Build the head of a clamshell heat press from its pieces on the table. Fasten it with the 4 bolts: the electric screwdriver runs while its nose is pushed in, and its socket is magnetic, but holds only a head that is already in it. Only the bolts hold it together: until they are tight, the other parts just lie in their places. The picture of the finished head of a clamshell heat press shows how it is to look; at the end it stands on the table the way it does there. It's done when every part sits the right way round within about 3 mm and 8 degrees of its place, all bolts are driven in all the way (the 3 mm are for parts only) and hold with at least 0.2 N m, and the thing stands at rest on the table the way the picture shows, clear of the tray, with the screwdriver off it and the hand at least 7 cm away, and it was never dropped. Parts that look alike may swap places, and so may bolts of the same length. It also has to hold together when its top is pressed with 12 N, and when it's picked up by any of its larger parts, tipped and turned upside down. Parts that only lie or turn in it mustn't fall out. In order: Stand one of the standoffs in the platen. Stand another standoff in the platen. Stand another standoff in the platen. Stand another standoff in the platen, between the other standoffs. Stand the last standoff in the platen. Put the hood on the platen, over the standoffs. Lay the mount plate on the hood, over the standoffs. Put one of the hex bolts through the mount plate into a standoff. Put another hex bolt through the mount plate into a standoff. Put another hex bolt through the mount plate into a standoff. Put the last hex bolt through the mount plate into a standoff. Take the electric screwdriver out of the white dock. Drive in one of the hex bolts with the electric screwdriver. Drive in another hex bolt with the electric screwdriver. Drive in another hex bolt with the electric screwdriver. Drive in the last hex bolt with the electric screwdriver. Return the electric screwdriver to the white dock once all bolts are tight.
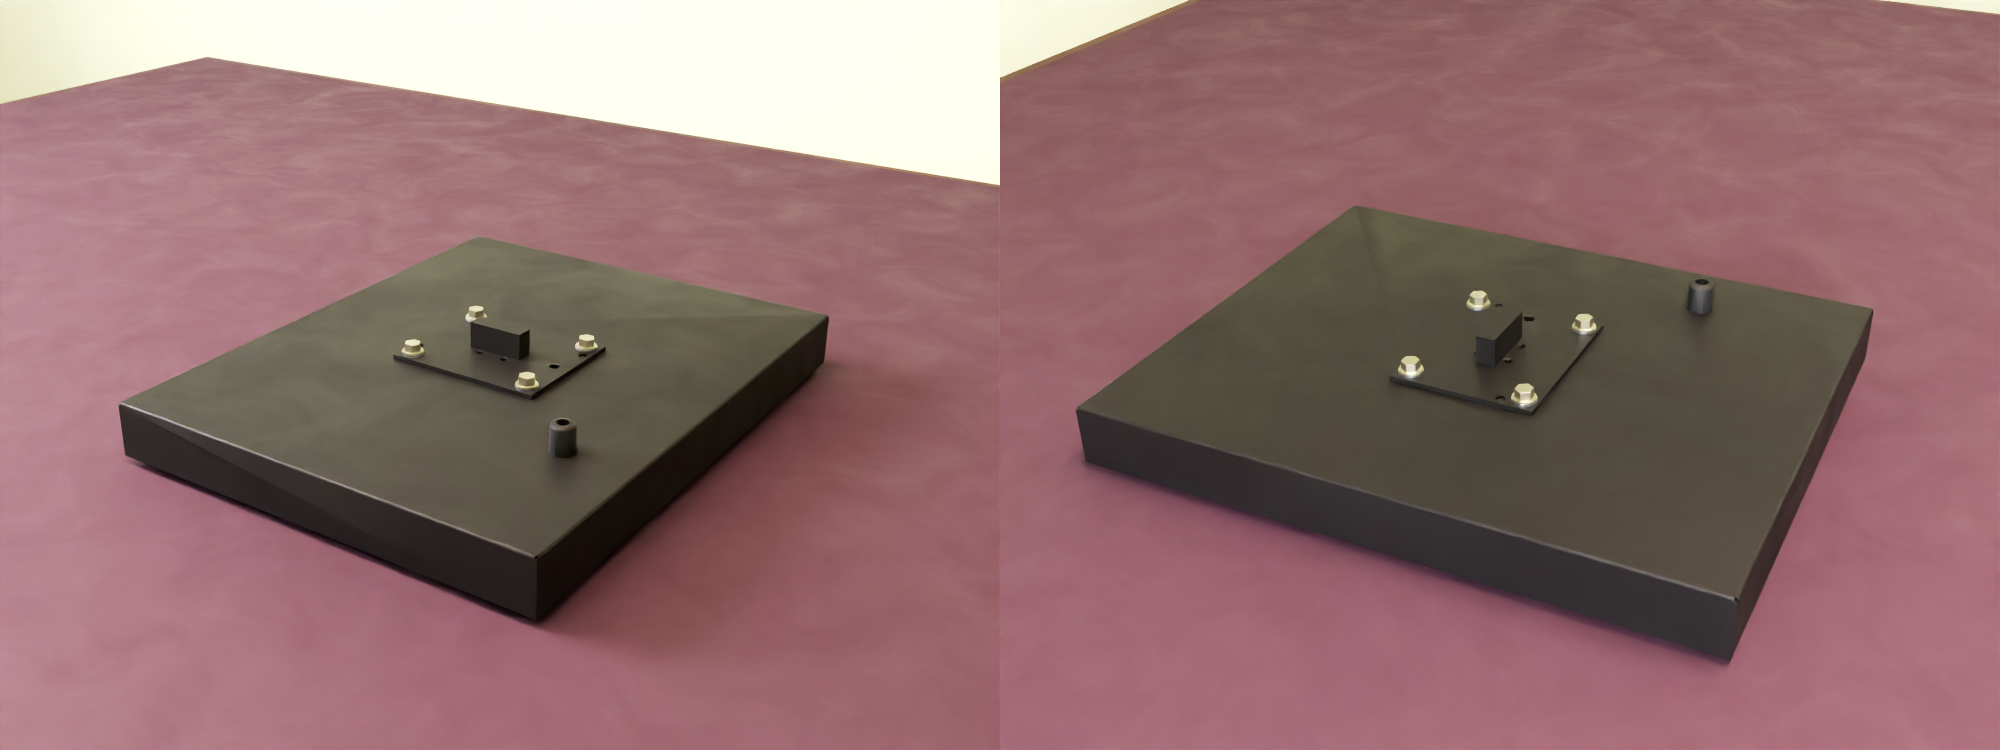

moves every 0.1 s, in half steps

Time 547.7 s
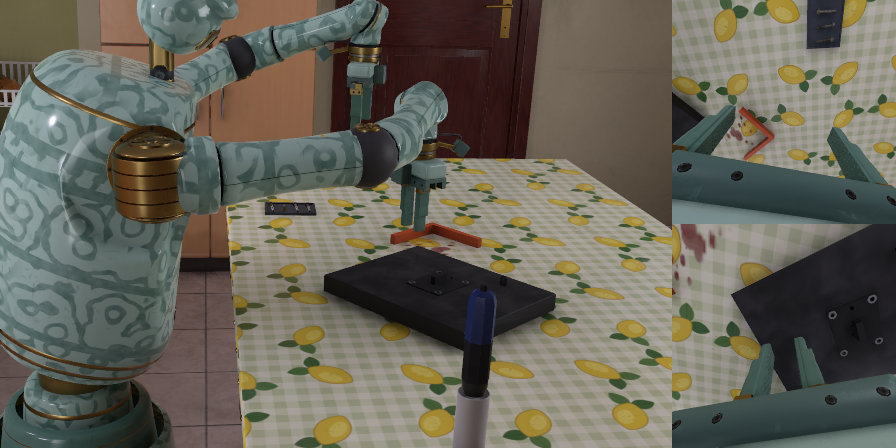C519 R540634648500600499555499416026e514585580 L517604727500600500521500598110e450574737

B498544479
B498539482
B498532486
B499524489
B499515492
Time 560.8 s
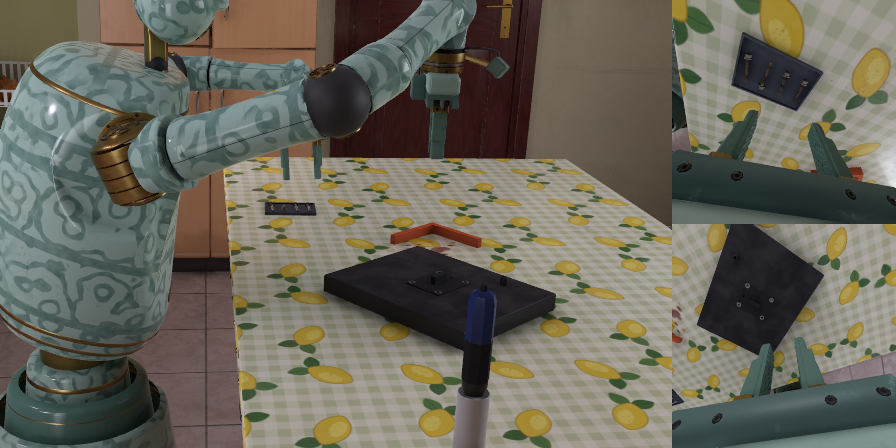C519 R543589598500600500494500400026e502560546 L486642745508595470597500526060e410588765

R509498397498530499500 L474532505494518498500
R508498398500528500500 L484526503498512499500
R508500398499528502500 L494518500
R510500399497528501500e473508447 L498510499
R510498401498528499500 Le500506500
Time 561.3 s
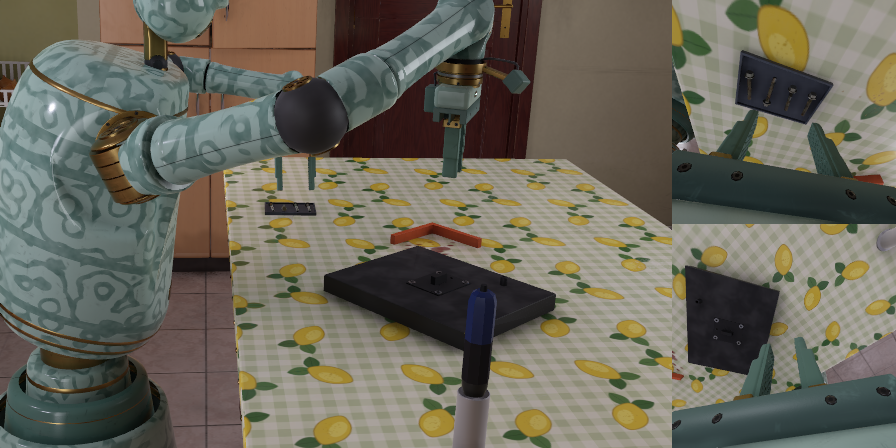C519 R545589570500600500468500405026e494561528 L484647746506595468598500519060e408587765

R505498408500526500500
R507500415499524502500
R505494431498518499500
R501496447498514499500
R503500465498510499500
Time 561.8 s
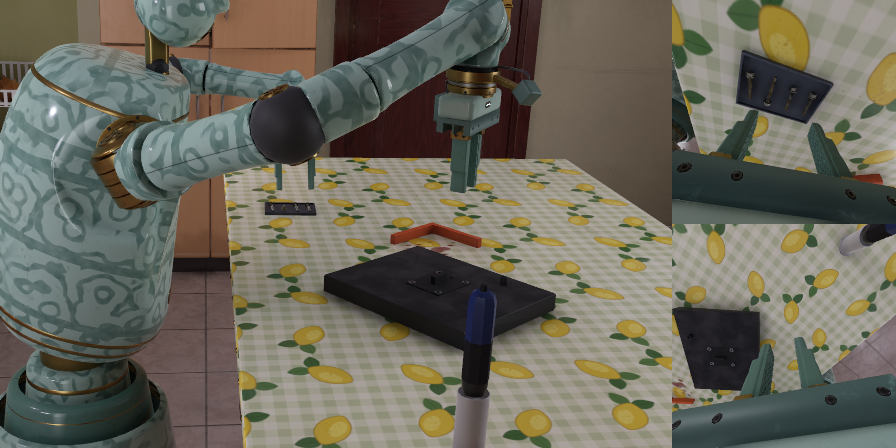C519 R547589551500600500451500413026e488562520 L483647746506595468598500519060e408589765

R504500478498506499500e491492495
hold
R497498497
R498500499
hold
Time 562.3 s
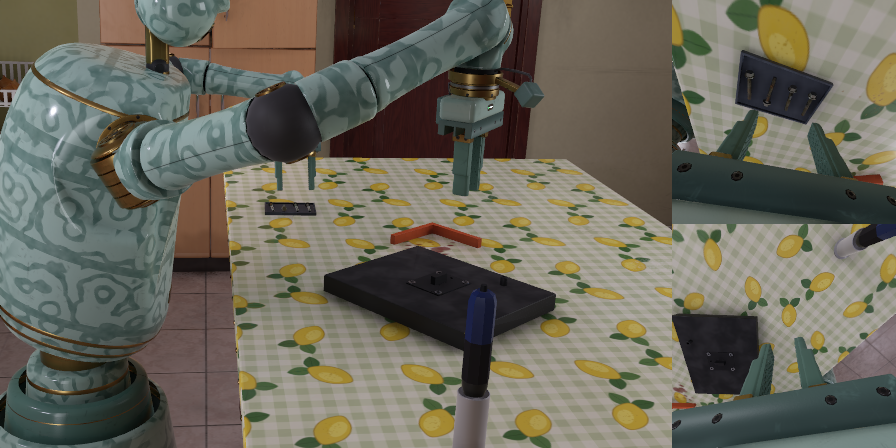C519 R547589549500600499449499414026e487562519 L484647746506595468598500519060e408588765

hold
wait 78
L500500500498500499497
L500500500496500500507
L500502500492500499492
L500506500486500497500
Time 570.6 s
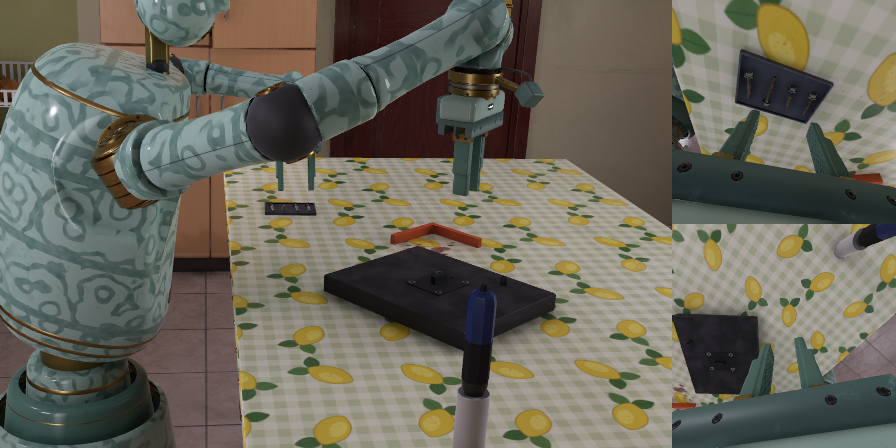C519 R547589549500600499449499414026e487562519 L484647746506594465598500519049e408589765

L500510500480500497486
L501512498474502495500
L501514498472500494489
L500512500472500494500
L501510503474500495492
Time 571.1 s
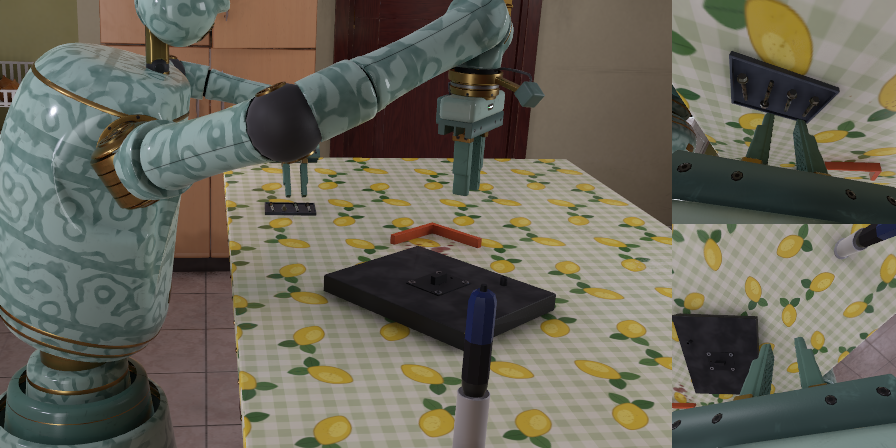C519 R547589549500600499449499414026e487562519 L484651745510583445598500518024e408589765

L500512500478500496500
L501514498484500498500
L500516500490500498500
L499518502494500498500
L498518499
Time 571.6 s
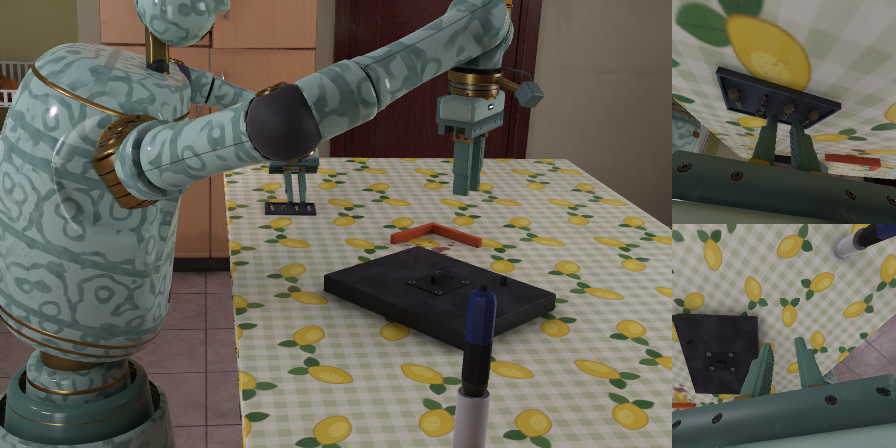C519 R547589549500600499449499414026e487562519 L484655746512574434598500518016e411592765

L499514497500500500503
L498506499500500500500
hold
L500502500500500500495
L500502500500500500481
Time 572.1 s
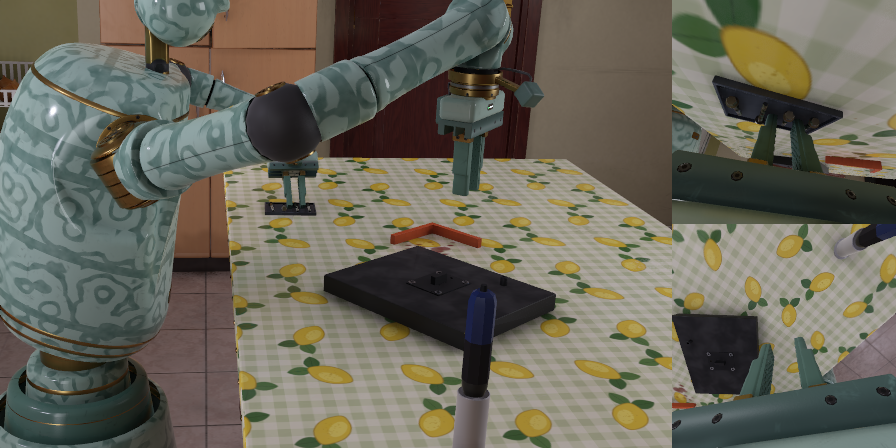C519 R547589549500600499449499414026e487562519 L484657746512573433598500518015e411592765

hold
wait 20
L500498500
L500490500
L500472500
L499452497
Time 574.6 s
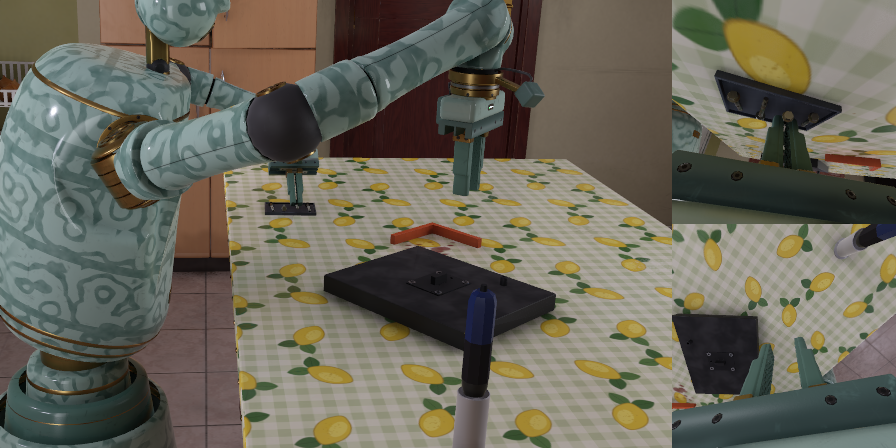C519 R547589549500600499449499414026e487562519 L484654746512574433598500518004e410591765

L501438485504504501500
L512434464510512502500
L522440442515520501500
L528460427518526503500
L532480420521528501500
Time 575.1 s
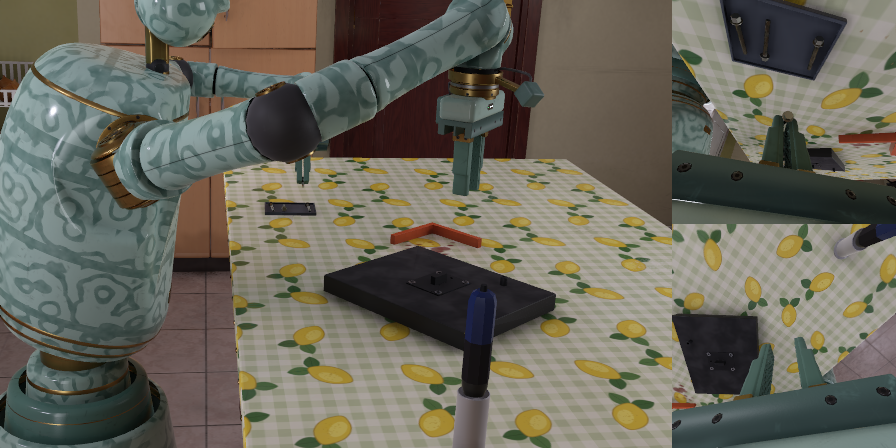C519 R547589549500600499449499414026e487562519 L488639734503580441600500505004e414591766

L536492417522528500500e574514496
L536498417520528497500
L536498417520528497500
L536500417521528495500
L538498416522528493500
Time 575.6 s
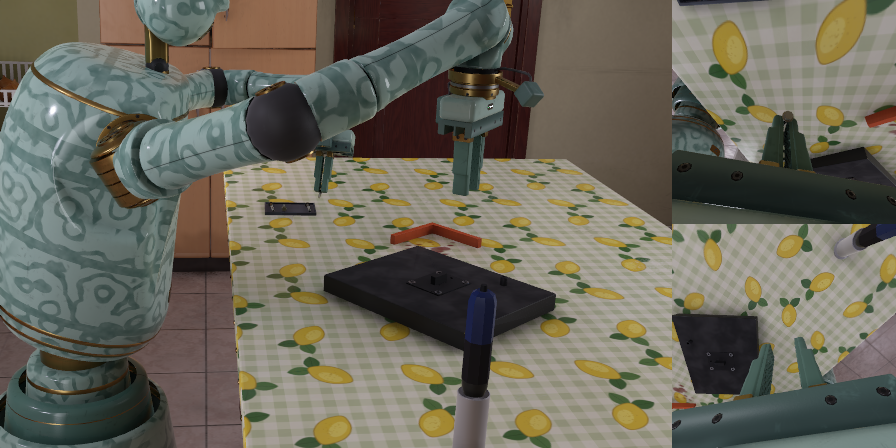C519 R547589549500600499449499414026e487561519 L499638711491591459597500478004e437595762

L538496416522528493500
L538496416522528493500
L537498418521528491500
L538498416519528490500
L538496416518528487500
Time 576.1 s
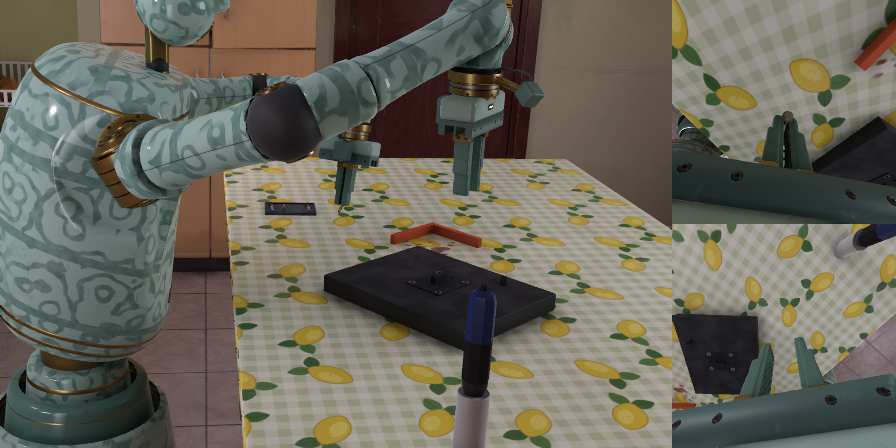C519 R547589549500600499449499414026e487561519 L509638691489597480589501455004e464595748

L540496417518528486500
L540496417518526486500
L540494417516526485500
L541494415516528485500
L543496416515528484500
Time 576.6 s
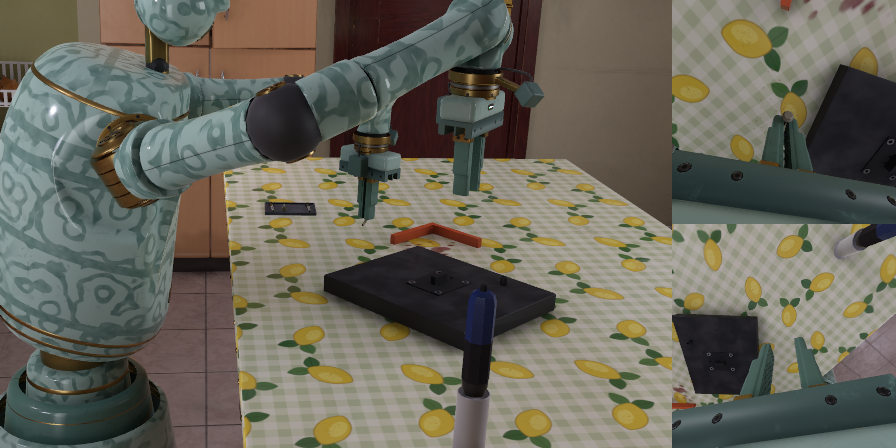C519 R547589549500600499449499414026e487561519 L521637665499600500572501431004e483591726

L543496416513528482500
L543494416513530482500
L543494416512528481500
L545494414512528479500
L546496413510528478500
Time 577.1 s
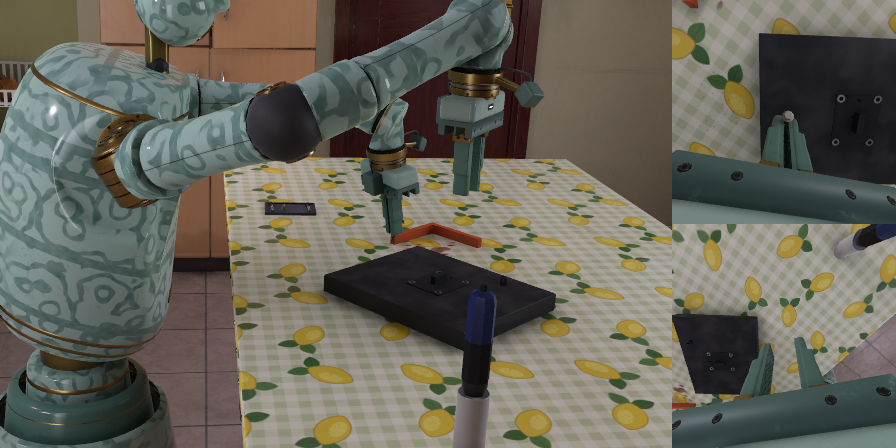C519 R547589549500600499449499414026e487561519 L533636641517598512551501414004e492590700

L544496412508528479500
L541494413506528479500
L543496416507528477500
L540502423506526479500
L534508434503522482500
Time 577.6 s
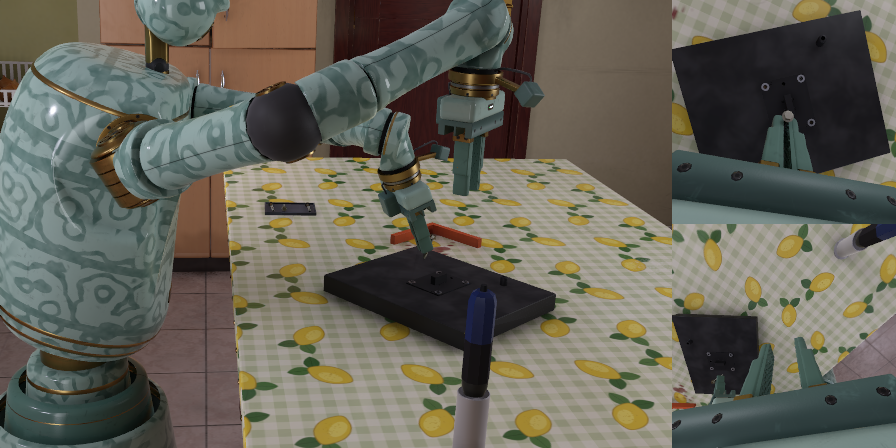C519 R547589549500600499449499414026e487561519 L545635618538592512528501404004e493594676

L526516448501518485500
L520526465500514489500
L512532479500508494500
L507528494
L502518501
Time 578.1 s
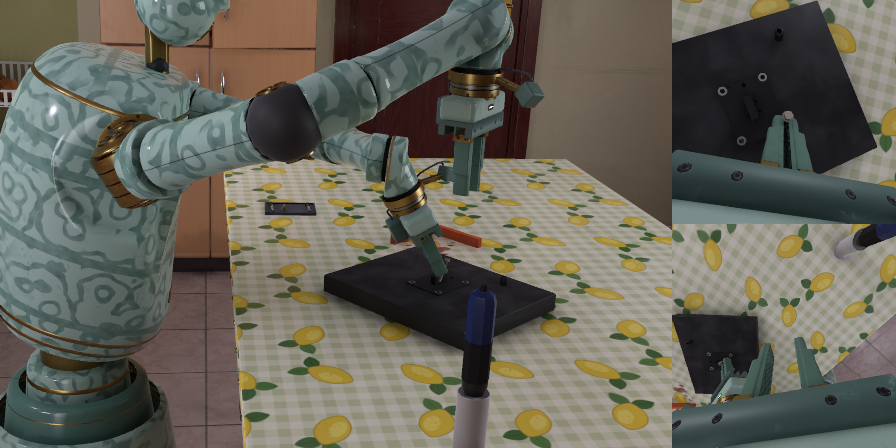C519 R547589549500600499449499414026e487561519 L549641609546588509518501402004e491598668

L499508504498500499500
hold
L499500502
hold
hold
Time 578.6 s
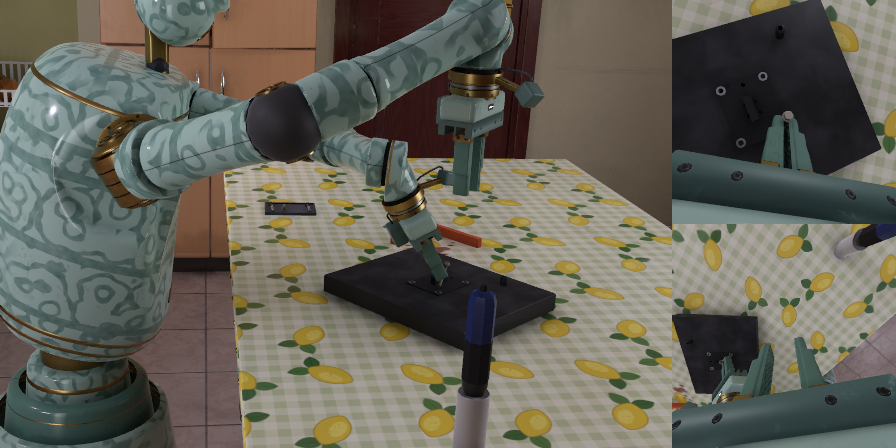C519 R547589549500600499449499414026e487561519 L549643609546588509518500402004e491599669

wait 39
L498500499
L497504497
L495508496
L494508498
L496508499
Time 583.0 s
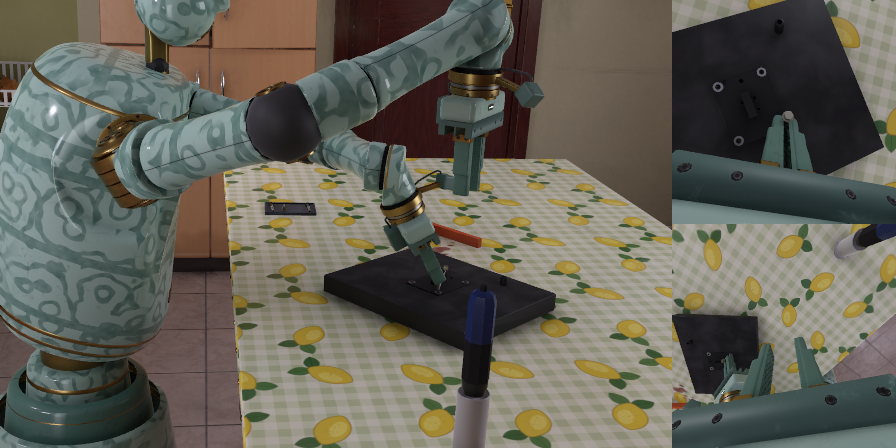C519 R547589549500600499449499414026e487561519 L549645608546588509518500402004e491600669

L498508499
hold
L500502500
hold
L502500501
hold
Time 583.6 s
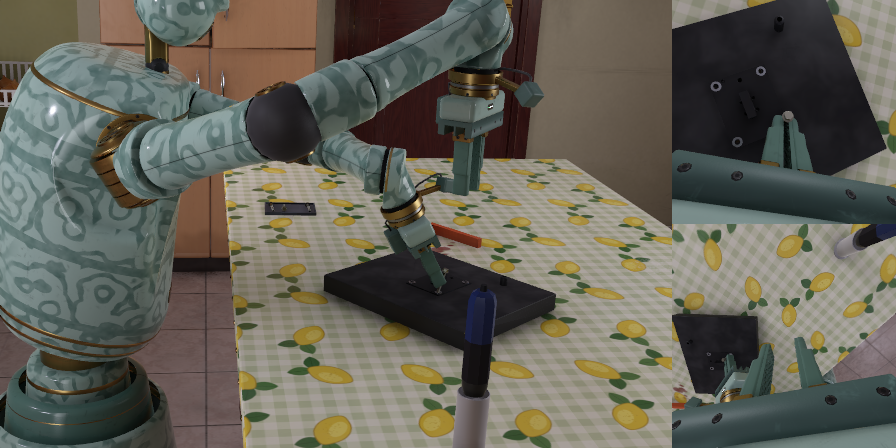C519 R547589549500600499449499414026e487561519 L549646608546588509518500402004e490601668

L500500500501500496500
L498500499503500493500
L498500499503500486500
L498500499503500482500
L496502499503500480500
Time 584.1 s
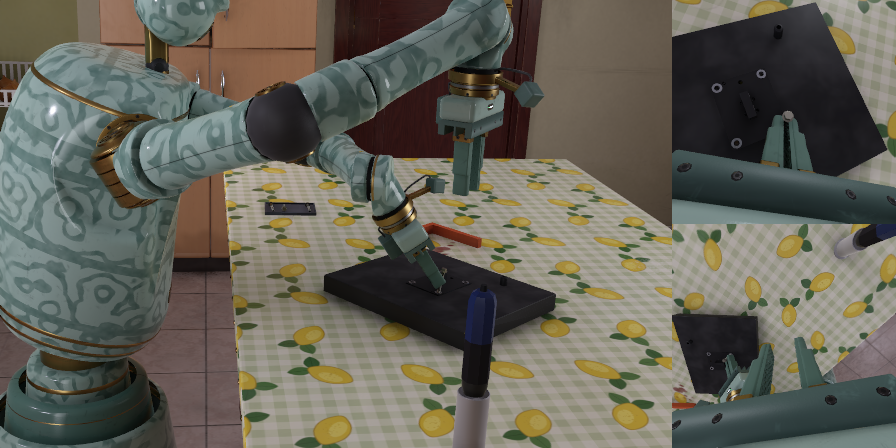C519 R547589549500600499449499414026e487561519 L549646608557582511518501402004e491601670

L496502499503500480500
L496502499503502482500
L496502500502502488500
L498504499500500496500
L498504499
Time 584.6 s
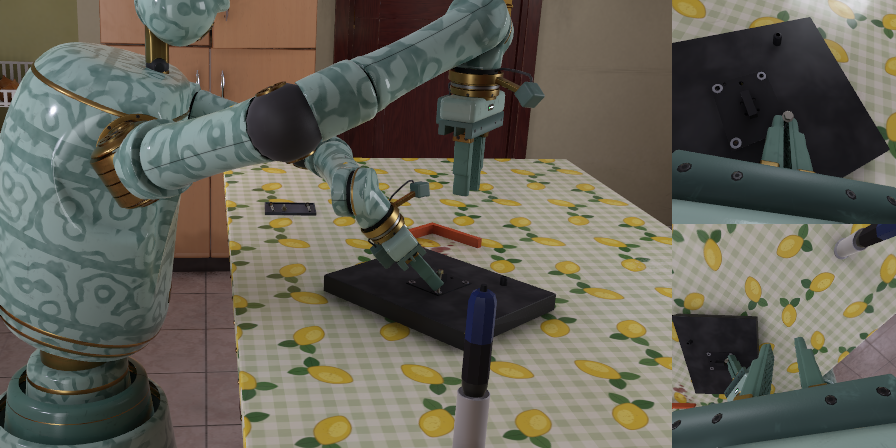C519 R547589549500600499449499414026e487561519 L548646608566574513518501402004e491603671

hold
L498502499
L498504499
L498504499
L498504499
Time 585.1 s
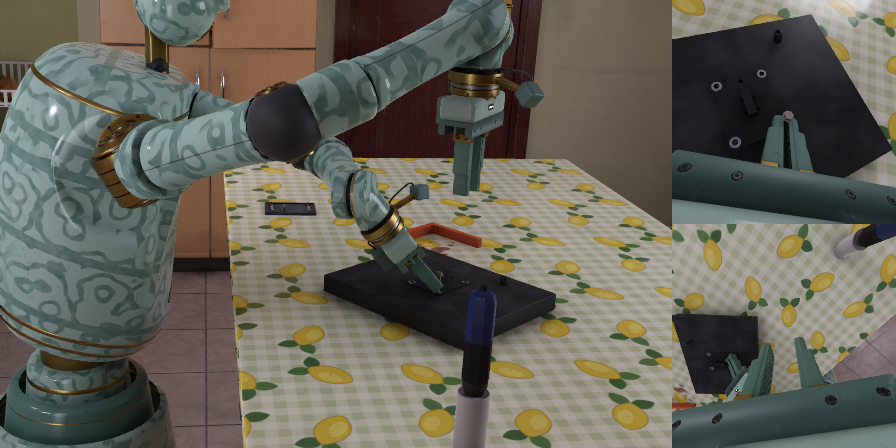C519 R547589549500600499449499414026e487561519 L548648608566574513518500402004e491604671

hold
hold
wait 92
L498498499500500500516
hold
L500496500
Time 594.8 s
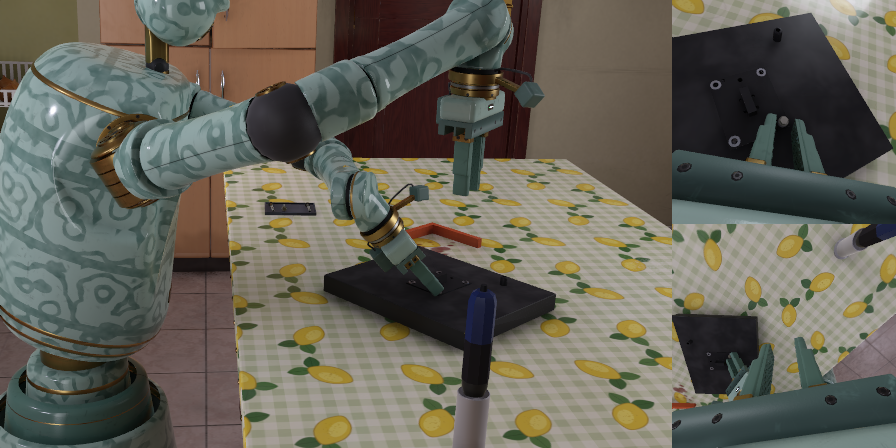C519 R547589549500600499449499414026e487561519 L548648608566574513518501402020e490604671

hold
hold
L497490501
L497476503500500500504
L492460514500496500500
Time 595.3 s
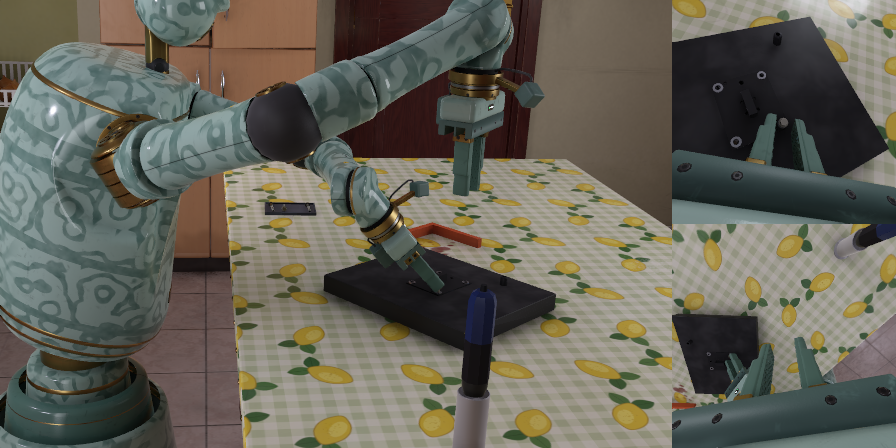C519 R547589549500600499449499414026e487561519 L548645608566574512518500402021e491603671

L483454534500490500500
L466462562500480500500e511476545
L455476586500472500504
L450490599501468503500
L448498602501466503503
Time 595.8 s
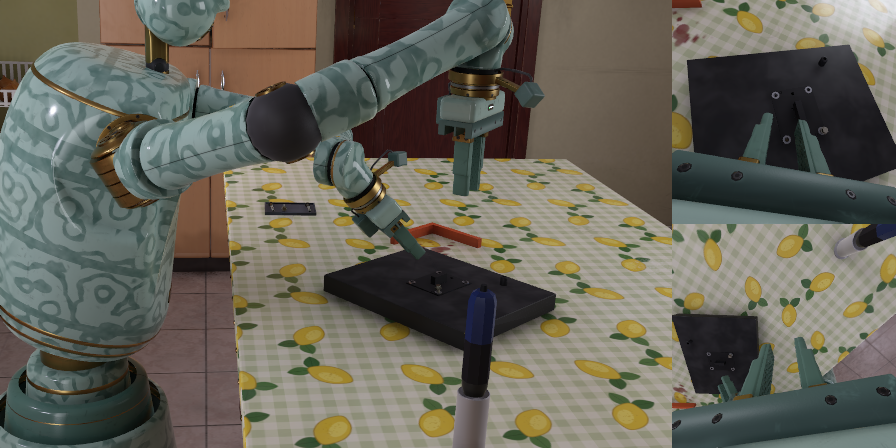C519 R547589549500600499449499414026e487561519 L538637626562574524536500407028e493597685

L448502602501466503500
L446504604500466504503
L444506603500466504500
L445506601501466503504
L445504601501466503500
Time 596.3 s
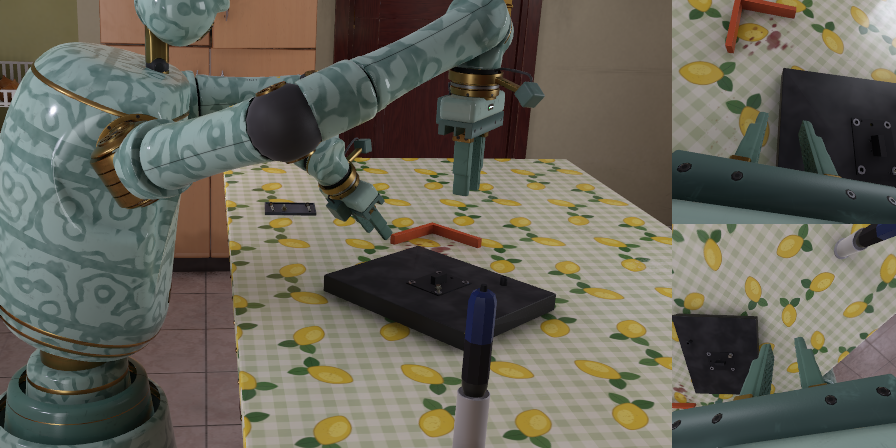C519 R547589549500600499449499414026e487561519 L524638653552575540562500422038e492584703

L443504600500466504503
L444504598499466504500e477464560
L445504599499466502503
L447504600499466502500
L445504599499466504504
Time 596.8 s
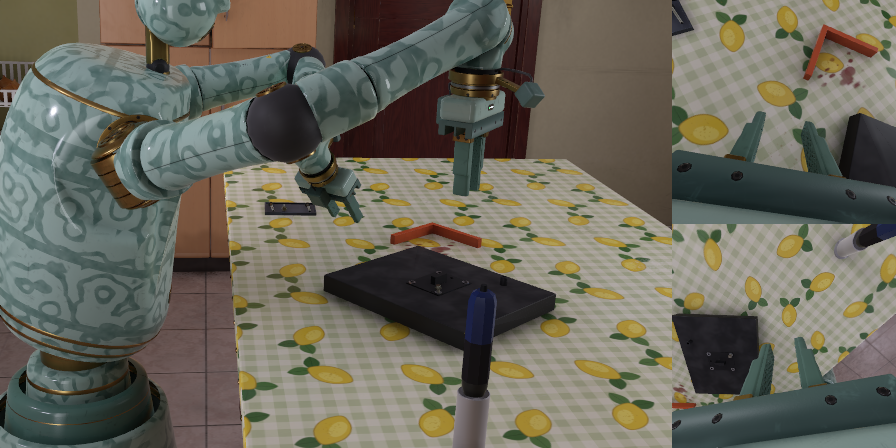C519 R547589549500600499449499414026e487562519 L510640680537577553583499444044e485574720

L444504598500466504500e459486568
L444504598501466503503
L446506597499466502500
L444506597499466502503
L442504598500466500500
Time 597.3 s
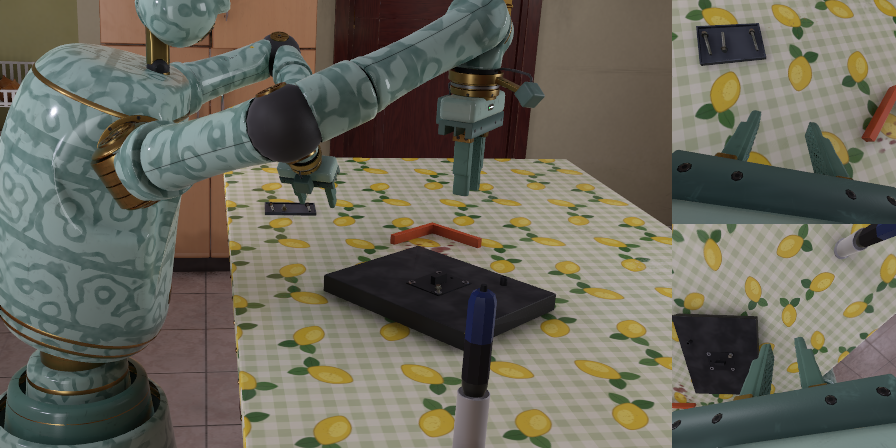C519 R547589549500600499449499414026e487562519 L495641707518578560596500471054e471572740

L442504598500466500503e418512576
L445506595499468502500
L450510588499470502500
L457514574500474500500
L465518557500480500503
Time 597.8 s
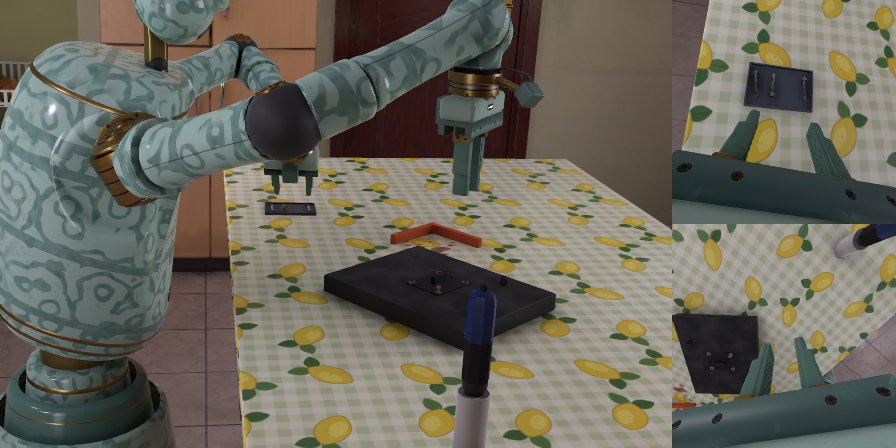C519 R547589549500600499449499414026e487561519 L482644731501579561600500498057e448576757

L474528541502486501500
L483534528502492501500
L491530514500496500500
L496520505
hold
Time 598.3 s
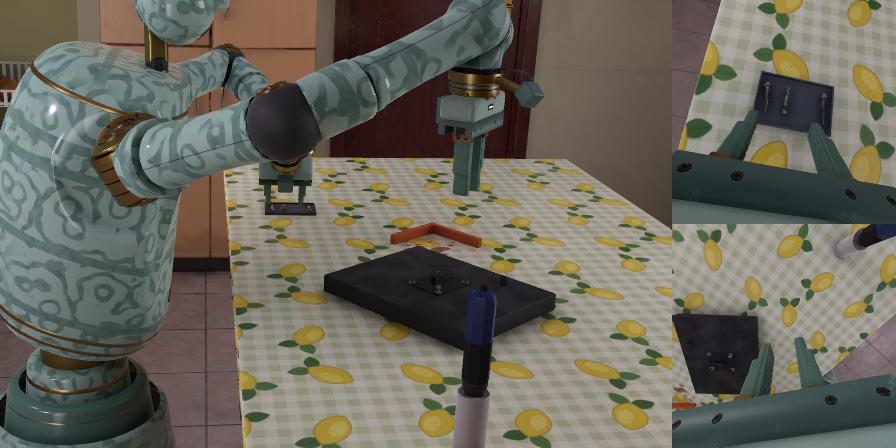C519 R547589549500600499449499414026e487561519 L478651737496579561600500506060e443582760

hold
hold
hold
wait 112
L500500500500500500493
L499500504
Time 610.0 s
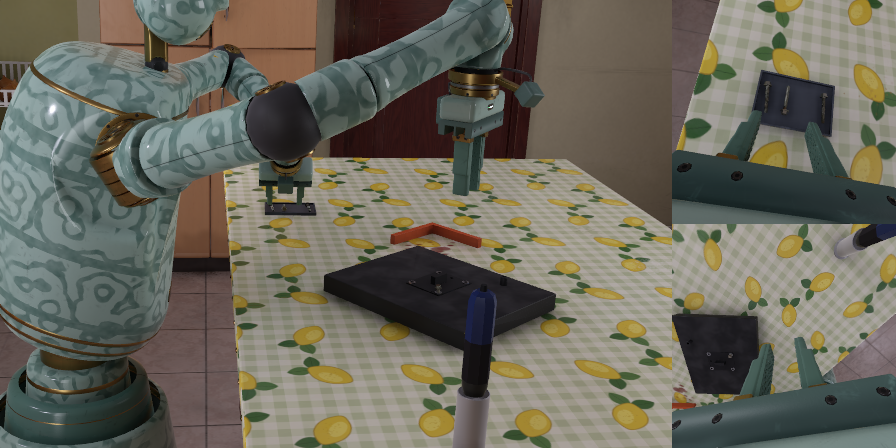C519 R547589549500600499449499414026e487561519 L478651737496579561600500506053e443582760

L498500510502500501479
L498502523506498500500
L495506535508498501487
L495508537508498501500
L496510533506498500495
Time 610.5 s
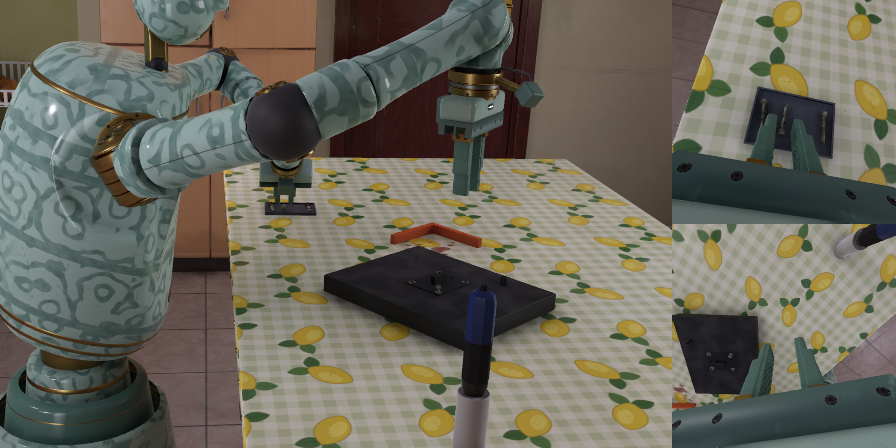C519 R547589549500600499449499414026e487561519 L477653745495575565600501507014e439584762

L497512525506500500500
L499514515504500500500
L500516506
L499512502
L498508499
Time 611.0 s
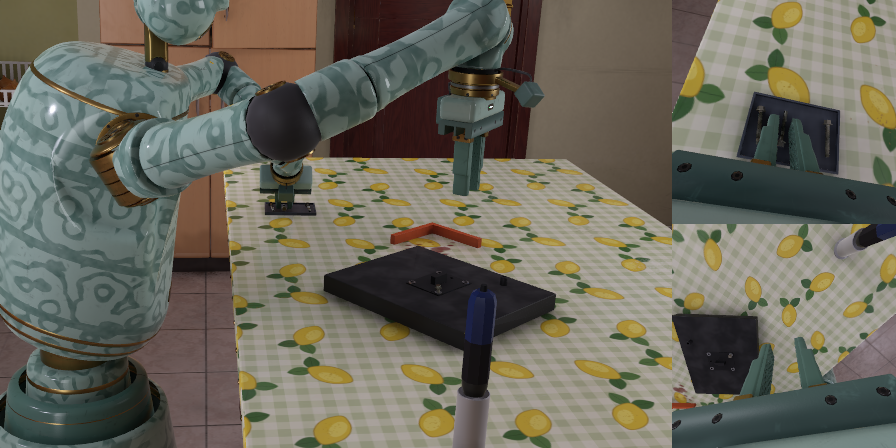C519 R547589549500600499449499414026e487561519 L477657748494574567600501507013e438586762

hold
hold
L498502499500500500487
hold
hold
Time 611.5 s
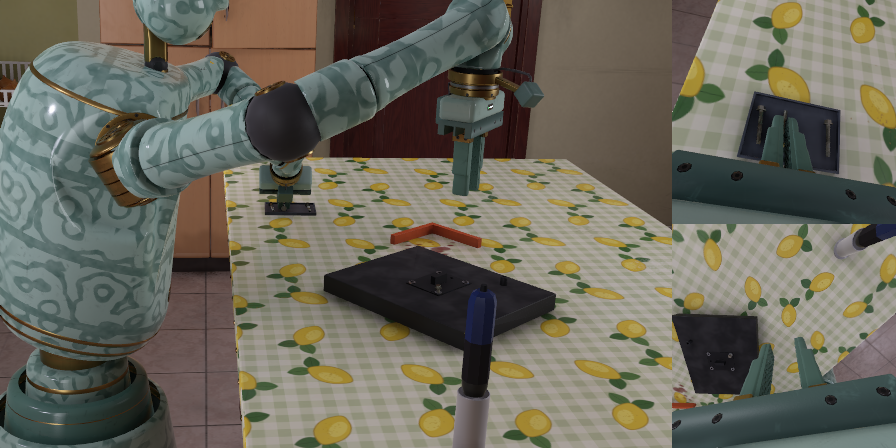C519 R547589549500600499449499414026e487561519 L477657748495573568600501507004e439586762

L500502500
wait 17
L500496500
L500488500
L500470500
L499450497
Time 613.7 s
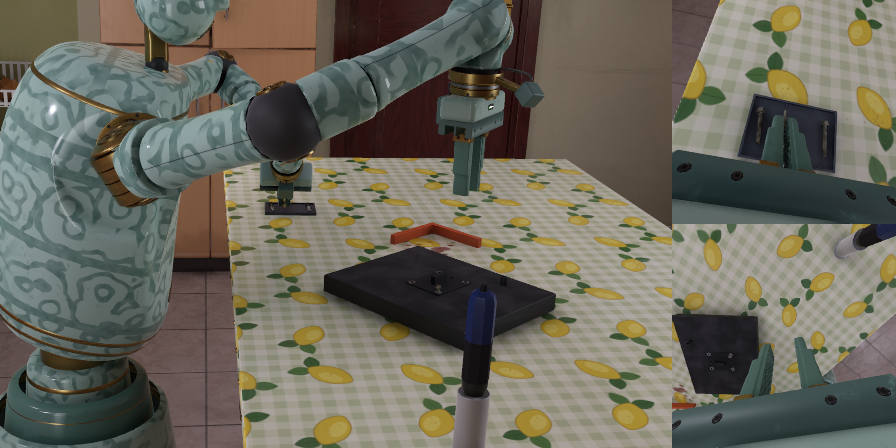C519 R547589549500600499449499414026e487561519 L477654748495574567600500507004e437585762

L510438480494498500500
L527434457487494499500
L544444435483492500500
L553464417479490499500
L557482411475488497500
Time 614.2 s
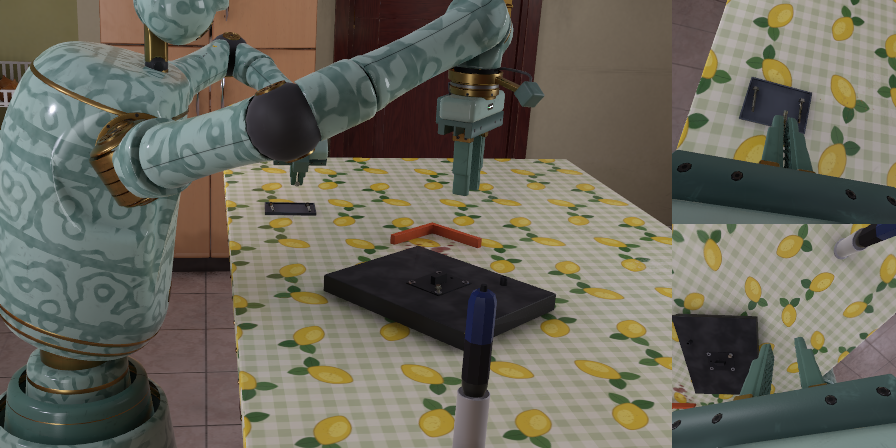C519 R547589549500600499449499414026e487561519 L486639734492581558599501512004e447574758

L561492407472488496500
L563496406472490494500
L562498404473490492500
L558500402473488492500
L558500404472488494500
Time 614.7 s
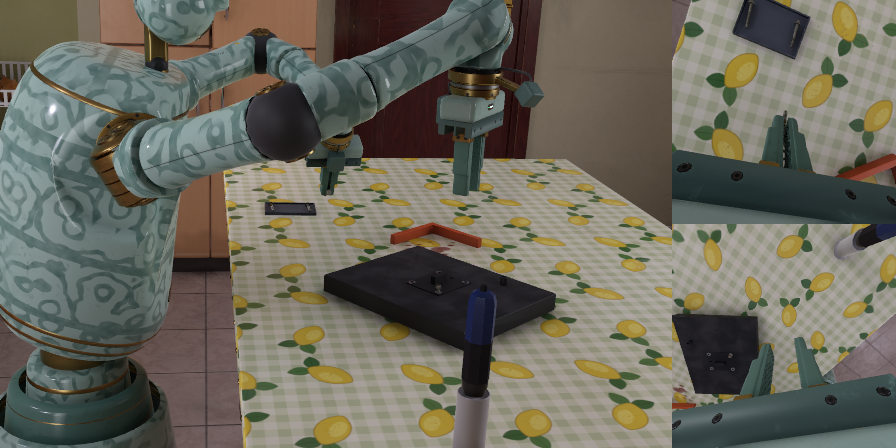C519 R547589549500600499449499414026e487561519 L502638709491593536597500523004e464571746

L560498405473490492500
L562496404473490492500
L562498404472490489500
L561498406472488489500
L561498407474488490500
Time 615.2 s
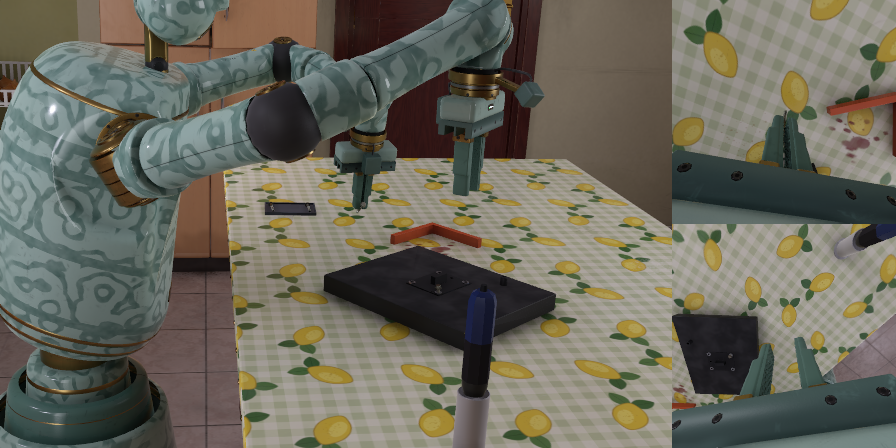C519 R547589549500600499449499414026e487561519 L519637684495599511594501533004e477574734

L561498406475490488500
L564496404475490488500
L564496404475488488500
L564496404475488486500
L563494406475488486500
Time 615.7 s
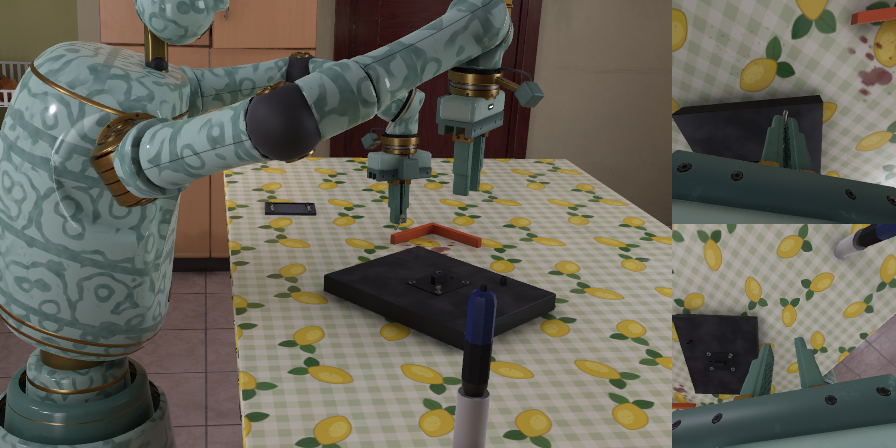C519 R547589549500600499449499414026e487561519 L536636658504599489590501543004e486580719

L563494406475488486500
L566496405476488484500
L564496409476488484500
L560496414476490484500
L552502424480490486500
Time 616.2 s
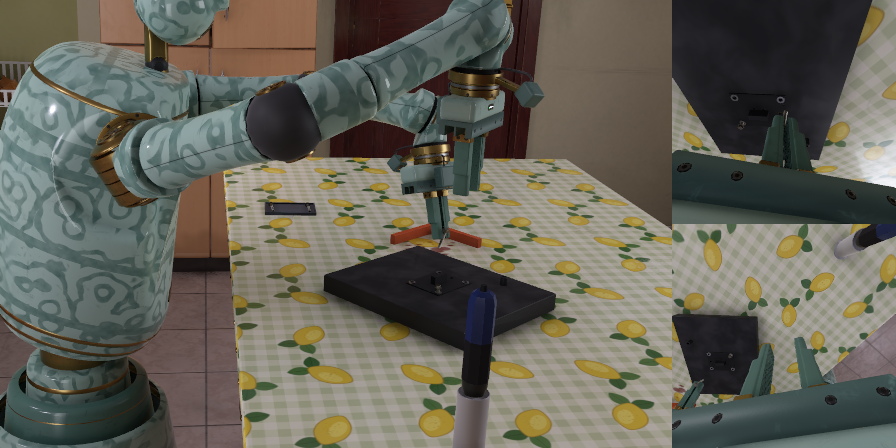C519 R547589549500600499449499414026e487561519 L553635634517593469586501551004e492587701

L544506435483492487500
L534516449487494489500
L526528465492494493500
L516532480495496496500
L505526493
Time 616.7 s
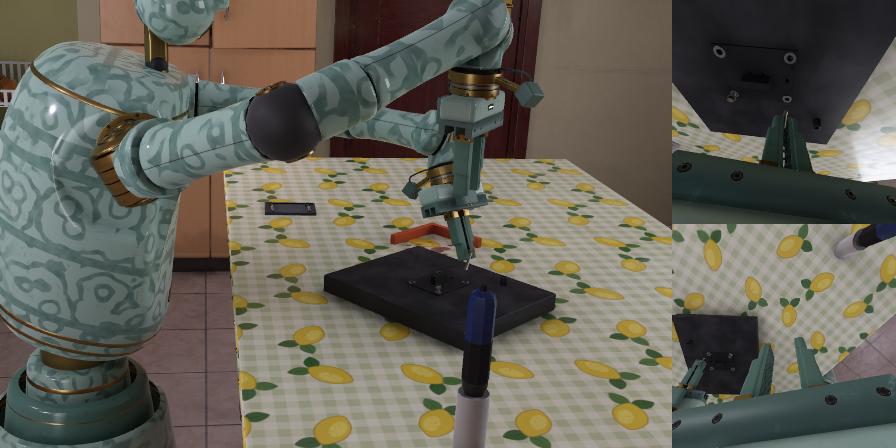C519 R547589549500600499449499414026e487561519 L562640622526588461583501556004e493593691

L500516500499500497500
hold
hold
hold
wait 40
L498500499
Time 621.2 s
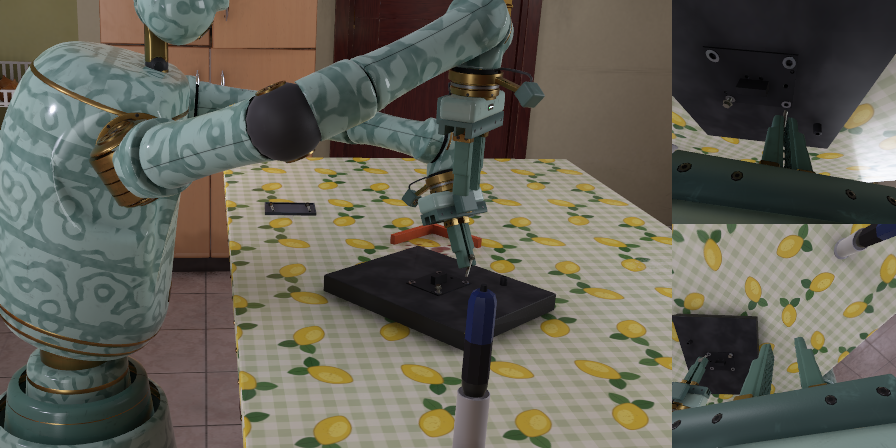C519 R547589549500600499449499414026e487561519 L562643621527588461583500556004e493594691

L498504499
L497508501
L497510501
L497508501
L498506499
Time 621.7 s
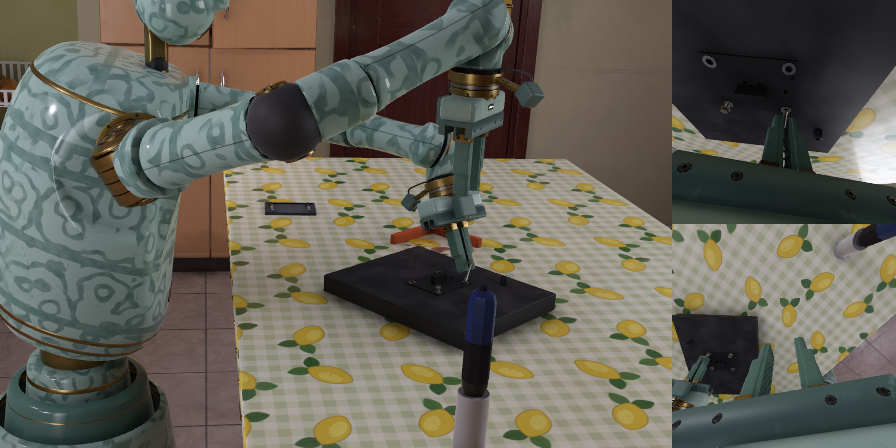C519 R547589549500600499449499414026e487561519 L562645622527588461583500556004e493595691

hold
L500500500
L500500500
L499500497
hold
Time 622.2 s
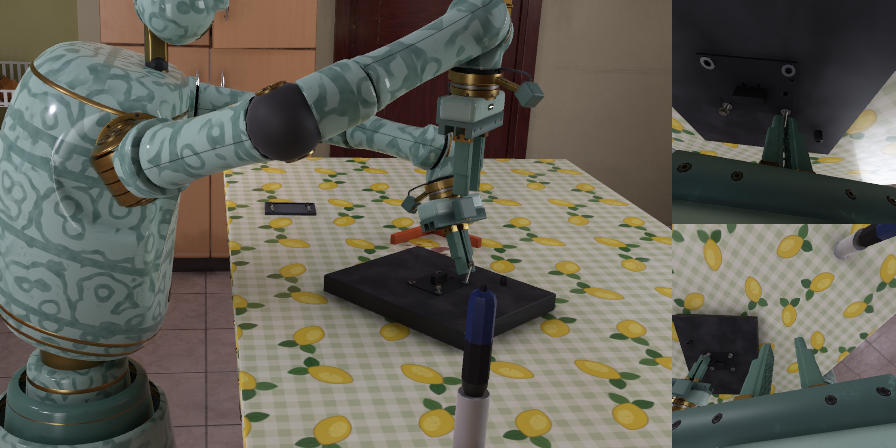C519 R547589549500600499449499414026e487561519 L562646621527588461583500556004e493596691

L500498500495500496500
L500498500490500492500
L497498501485500490500
L497500501483500489500
L497500501481500488500e494518545
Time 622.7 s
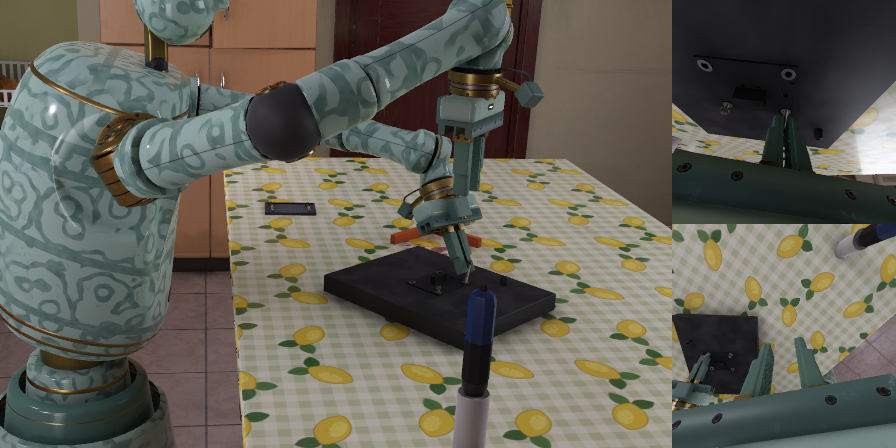C519 R547589549500600499449499414026e487561519 L562646622532583454583500556004e492599698

L497500503481500488500
L497500503486500491500
L497498501493500495500
L497500501
L497502501
